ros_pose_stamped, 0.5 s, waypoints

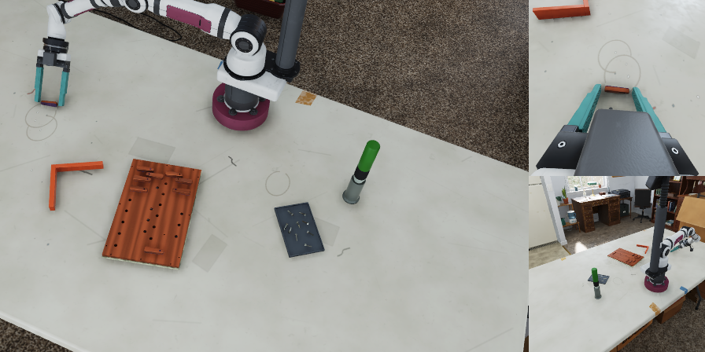R 231 -501 15, 69 17 -71, 24 -97 0, 58. Camera 1062 356 1255, -56 -13 -82, -37 92 11
pose: {position: {x: 0.2309, y: -0.5014, z: 0.0145}, orientation: {x: -0.918, y: -0.110, z: -0.379, w: 0.045}}
gripper: {position: 0.0581}

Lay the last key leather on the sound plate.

pose: {position: {x: 0.2312, y: -0.5014, z: 0.0138}, orientation: {x: -0.918, y: -0.110, z: -0.378, w: 0.045}}
gripper: {position: 0.0358}
